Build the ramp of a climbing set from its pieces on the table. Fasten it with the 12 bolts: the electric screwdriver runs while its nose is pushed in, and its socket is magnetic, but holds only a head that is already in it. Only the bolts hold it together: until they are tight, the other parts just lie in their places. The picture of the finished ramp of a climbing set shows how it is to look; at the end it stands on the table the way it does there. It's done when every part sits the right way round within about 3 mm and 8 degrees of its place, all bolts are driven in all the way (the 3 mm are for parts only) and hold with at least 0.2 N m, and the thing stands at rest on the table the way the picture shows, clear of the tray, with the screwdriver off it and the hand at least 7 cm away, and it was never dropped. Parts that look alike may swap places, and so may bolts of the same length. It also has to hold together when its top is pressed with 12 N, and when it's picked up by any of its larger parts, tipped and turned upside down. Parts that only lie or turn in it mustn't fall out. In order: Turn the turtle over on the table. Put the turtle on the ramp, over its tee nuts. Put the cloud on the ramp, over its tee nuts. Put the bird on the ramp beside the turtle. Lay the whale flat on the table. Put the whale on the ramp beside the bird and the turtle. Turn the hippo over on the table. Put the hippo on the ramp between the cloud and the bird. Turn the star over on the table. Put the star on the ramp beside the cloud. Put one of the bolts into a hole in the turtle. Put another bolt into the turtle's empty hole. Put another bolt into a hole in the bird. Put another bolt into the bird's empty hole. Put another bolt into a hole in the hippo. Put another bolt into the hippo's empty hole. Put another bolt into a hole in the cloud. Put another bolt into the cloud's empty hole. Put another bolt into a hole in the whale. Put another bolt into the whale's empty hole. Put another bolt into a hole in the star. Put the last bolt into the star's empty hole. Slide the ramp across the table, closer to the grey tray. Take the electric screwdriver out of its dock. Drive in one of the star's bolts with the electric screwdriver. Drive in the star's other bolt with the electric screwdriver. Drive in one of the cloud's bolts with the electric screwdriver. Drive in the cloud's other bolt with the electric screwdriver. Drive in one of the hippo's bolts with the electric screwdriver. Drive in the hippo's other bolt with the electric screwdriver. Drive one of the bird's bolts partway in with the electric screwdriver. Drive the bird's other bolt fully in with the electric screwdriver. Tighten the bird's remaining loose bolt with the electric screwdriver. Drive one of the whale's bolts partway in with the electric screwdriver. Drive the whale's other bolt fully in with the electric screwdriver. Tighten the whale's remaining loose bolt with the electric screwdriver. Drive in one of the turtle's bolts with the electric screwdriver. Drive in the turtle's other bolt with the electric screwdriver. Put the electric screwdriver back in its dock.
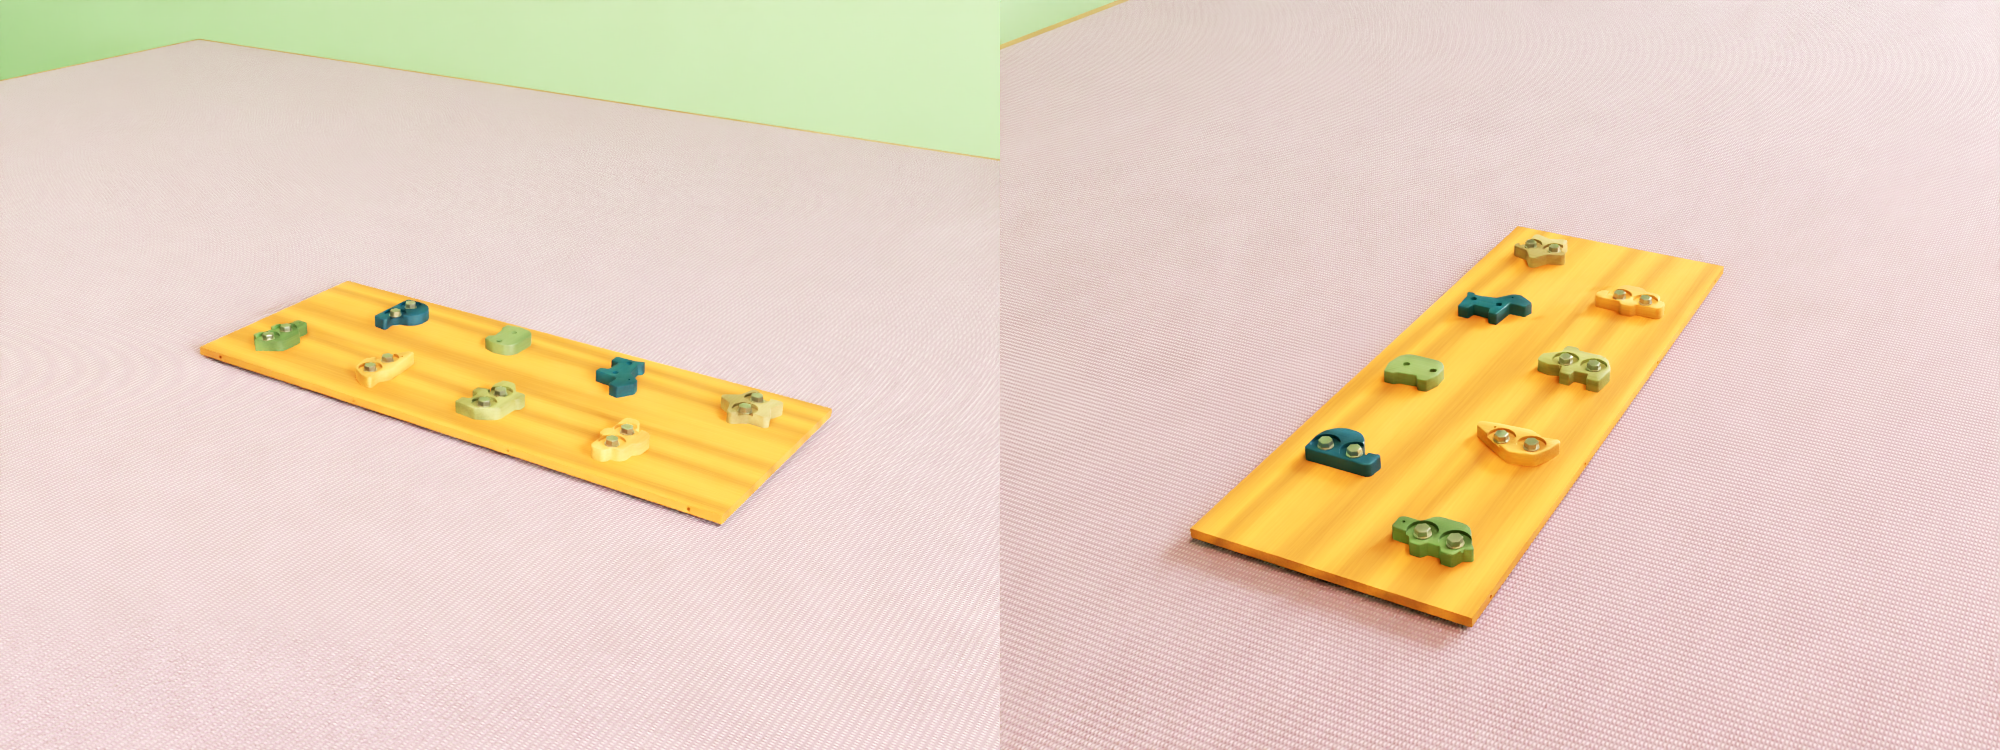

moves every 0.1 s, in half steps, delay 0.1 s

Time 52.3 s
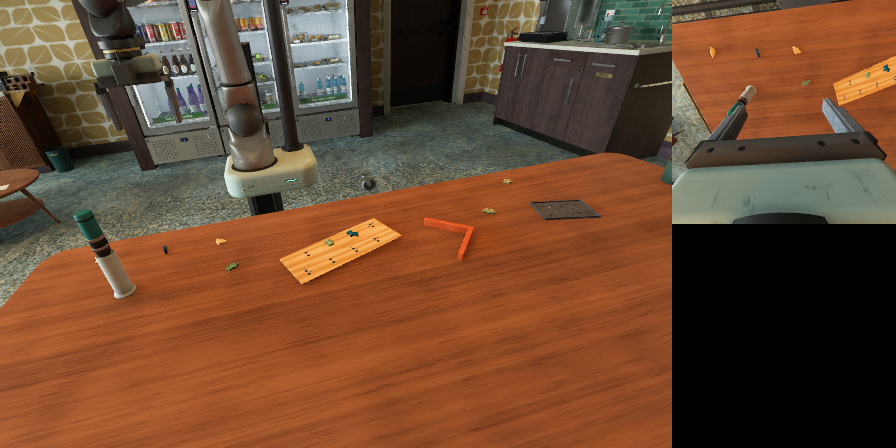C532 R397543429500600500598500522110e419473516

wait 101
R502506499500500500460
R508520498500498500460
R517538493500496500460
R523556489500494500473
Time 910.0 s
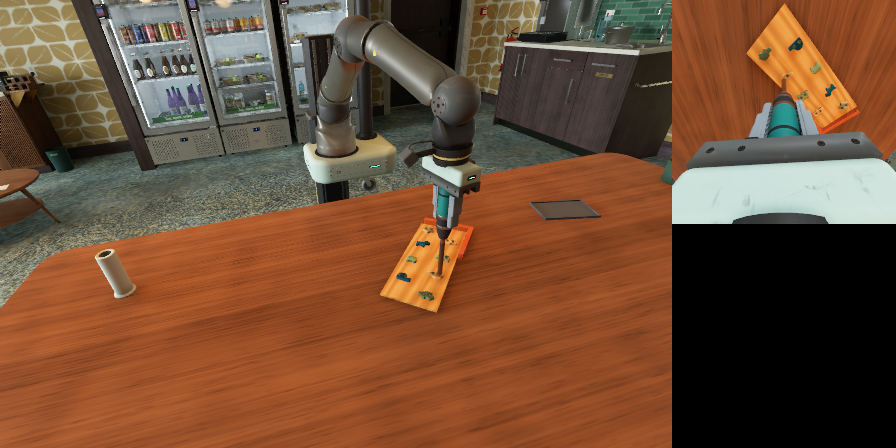C532 R549593394503600501462500592033e511513473

hold
hold
hold
hold
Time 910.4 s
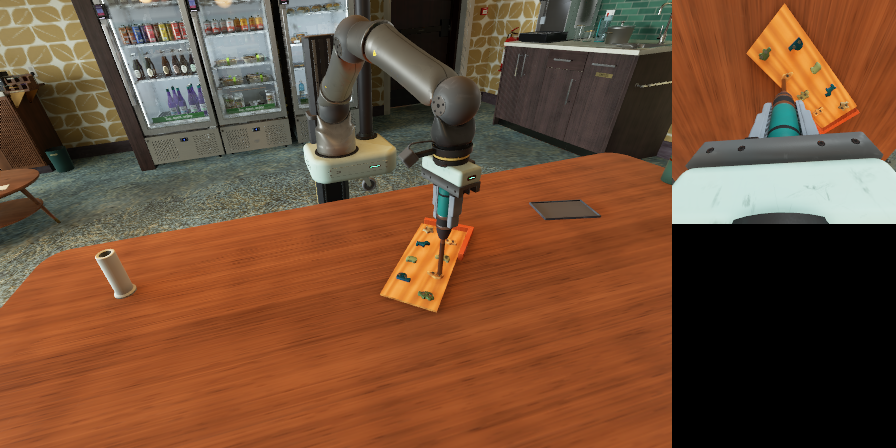C532 R549593394503600501462500592033e511513473

hold
hold
R499498498500502500500
hold
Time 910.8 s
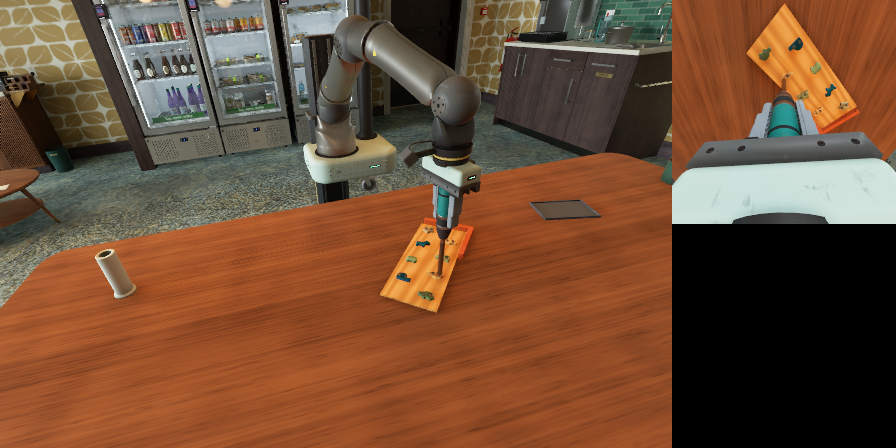C532 R549593394503600501462500592033e511513473

R497500499
R498500501
hold
hold
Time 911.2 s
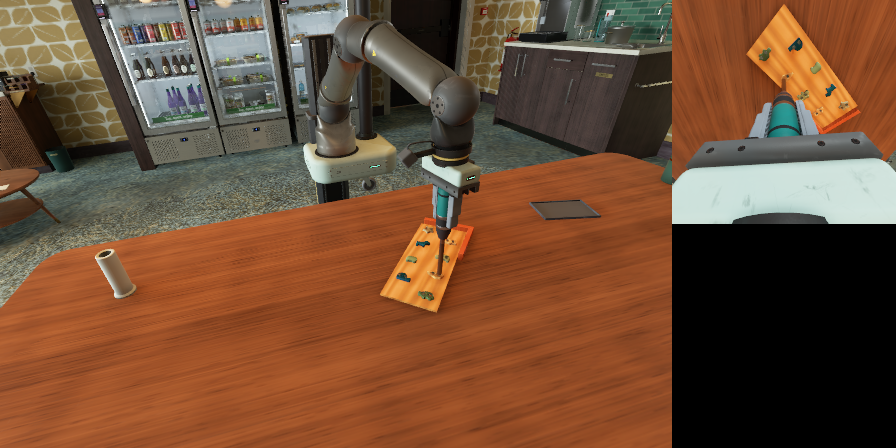C532 R549593394503600501462500593033e511513473

hold
hold
hold
hold
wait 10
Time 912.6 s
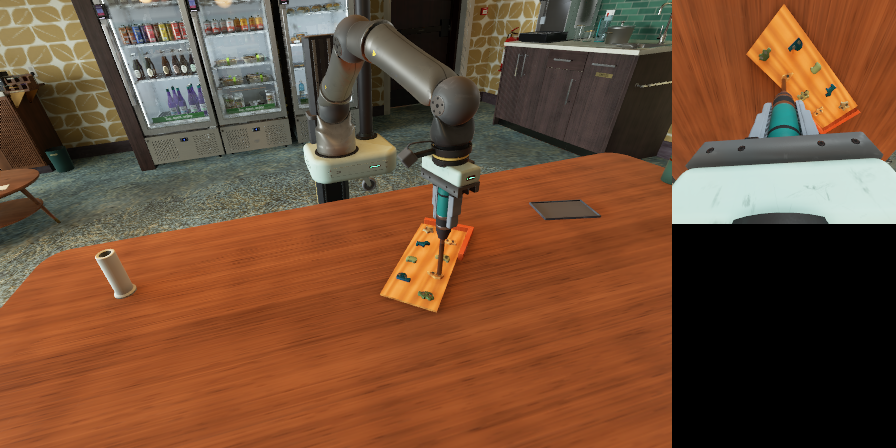C532 R549593394503600501462500593033e511513473

hold
hold
hold
hold
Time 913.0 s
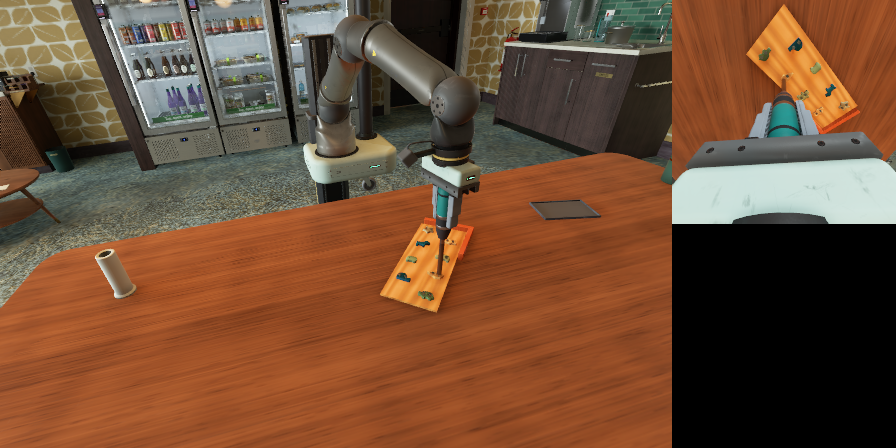C532 R549593394503600501462500593033e511513473

hold
hold
hold
hold
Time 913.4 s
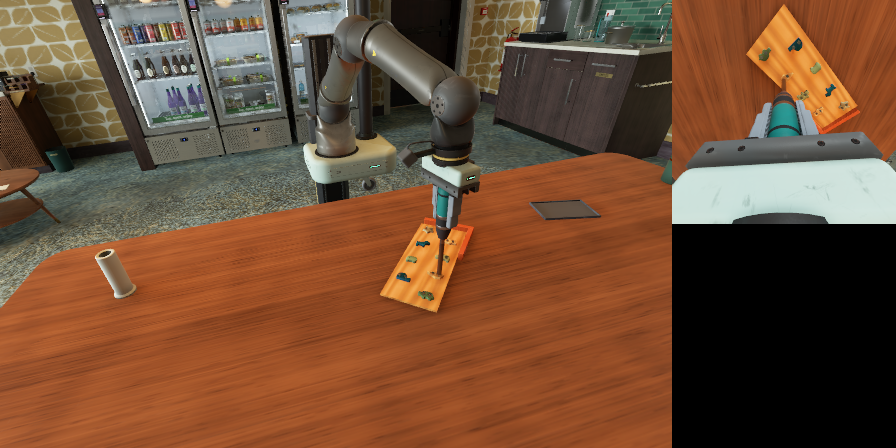C532 R549593394503600501462500593033e511513473

R500504500
R500506500
R500510500
R500510500
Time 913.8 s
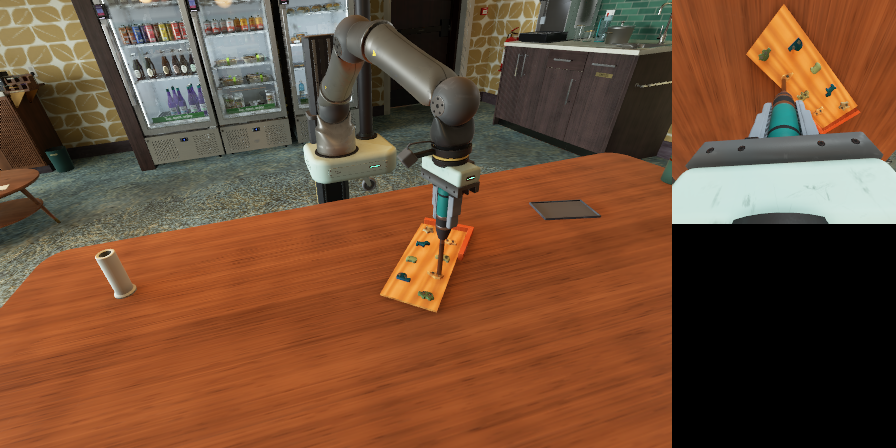C532 R549594394503600501462500593033e511513473

R500510500
hold
hold
R501508502
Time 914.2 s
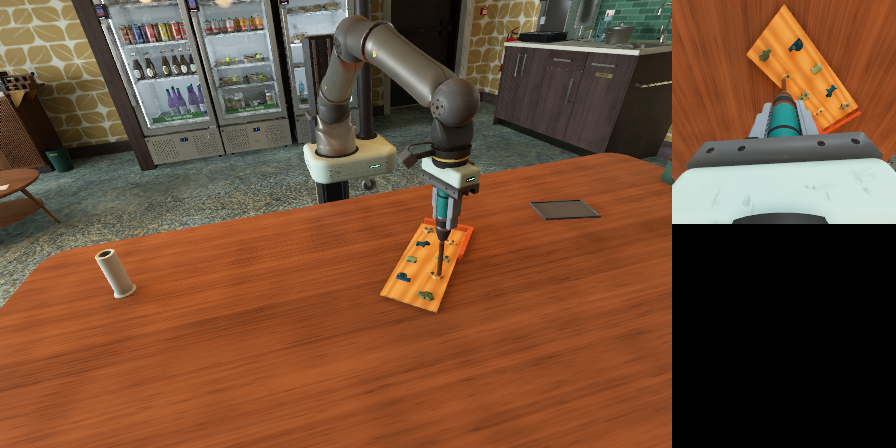C532 R549594394503600501463500593033e511513473

hold
R502510499
hold
hold
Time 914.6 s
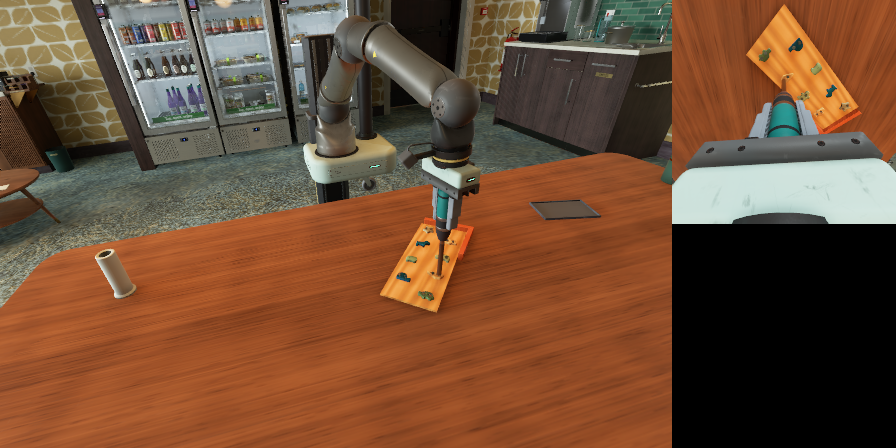C532 R549594393502600501463500593033e511514473

R501510502
R501512502
hold
R500514500
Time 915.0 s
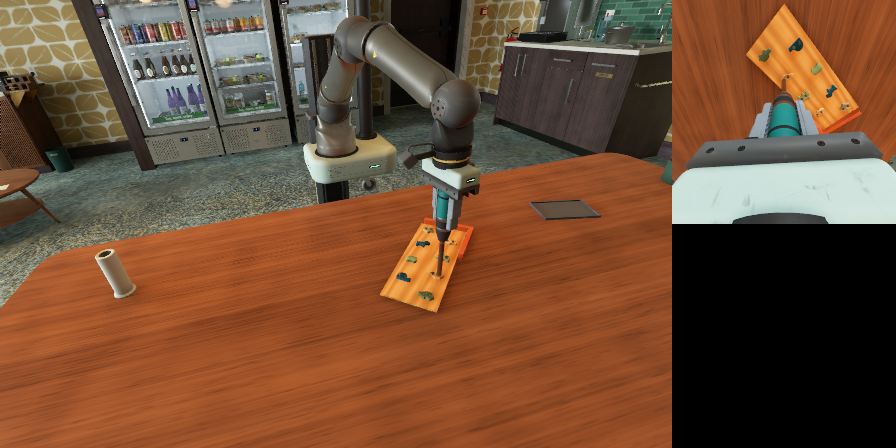C532 R549595394502600501463500593033e511514473

R500516500
R500518500
R500520500
R500522500
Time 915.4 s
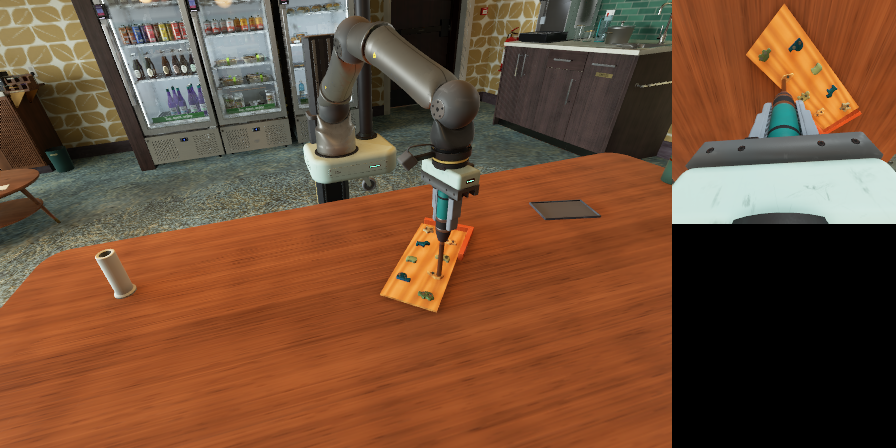C532 R549595394503600501463500593033e511514473

R500524500
R500526500
R500528500
hold
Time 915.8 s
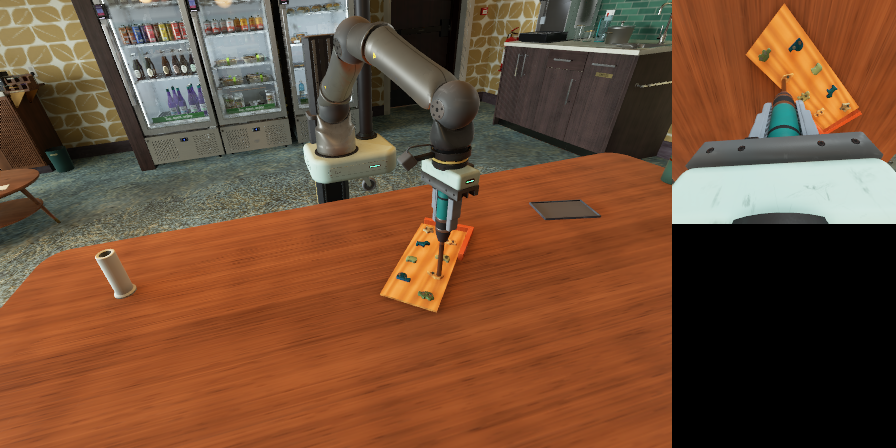C532 R549595394503600501462500593033e511514473

hold
hold
hold
hold
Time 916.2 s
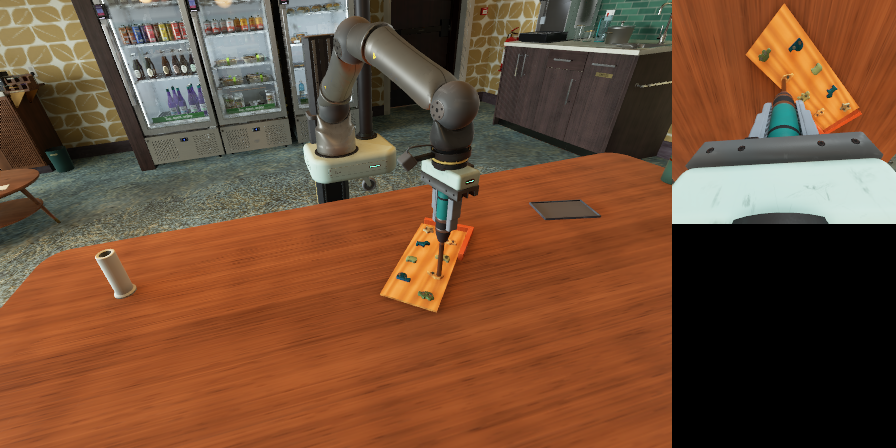C532 R549595394503600501462500593033e511514473

hold
hold
hold
hold
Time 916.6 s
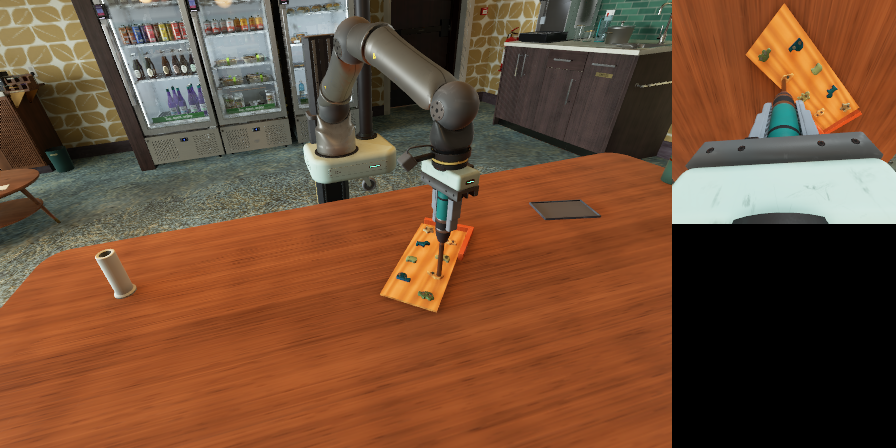C532 R549595394503600501462500593033e511514473

hold
hold
hold
hold
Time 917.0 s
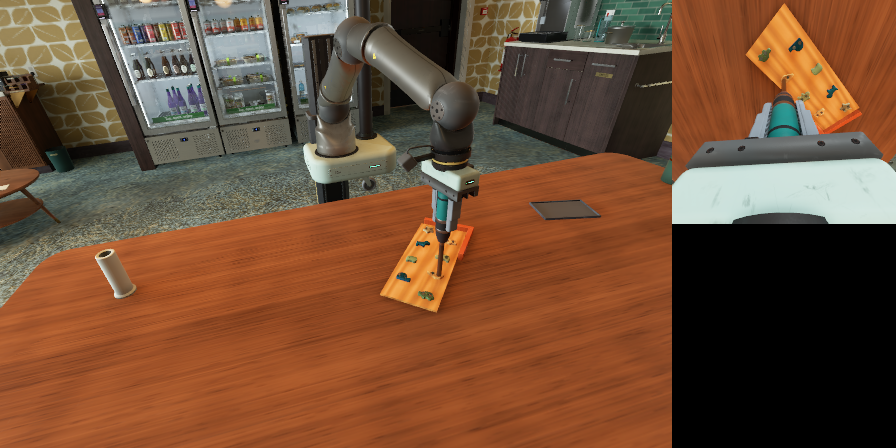C532 R549595394503600501462500593033e511514473

hold
hold
hold
hold
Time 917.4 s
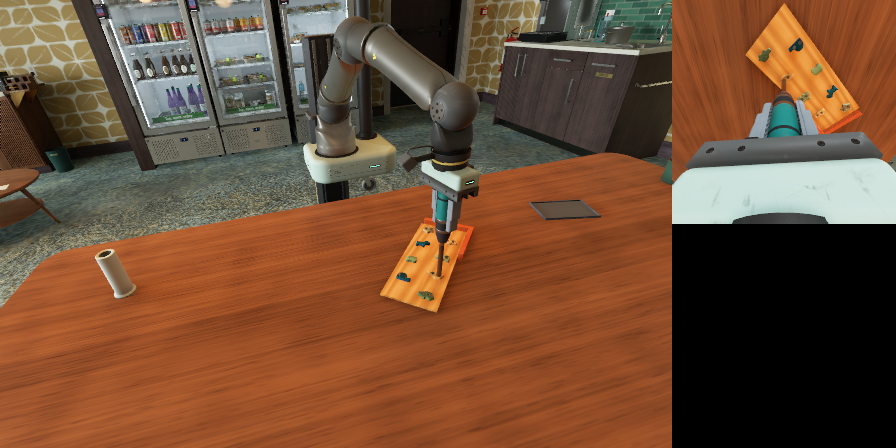C532 R549595394503600501462500593033e511514473

hold
hold
hold
R500522500
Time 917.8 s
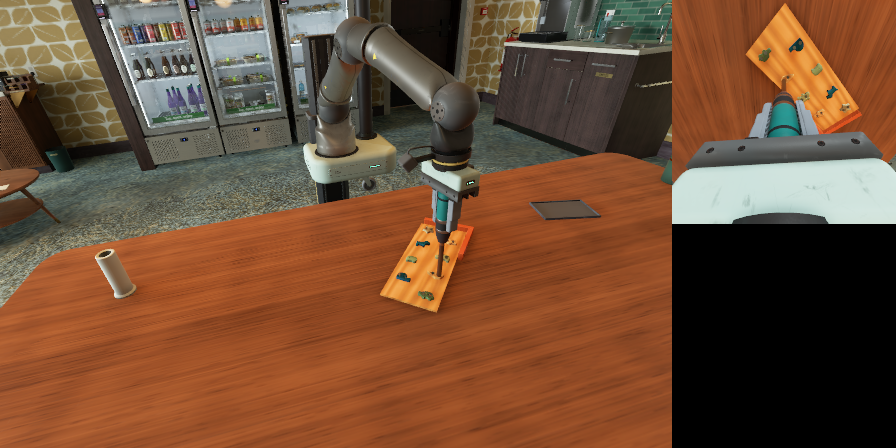C532 R549596394503600501461500592033e511514473

hold
hold
hold
hold
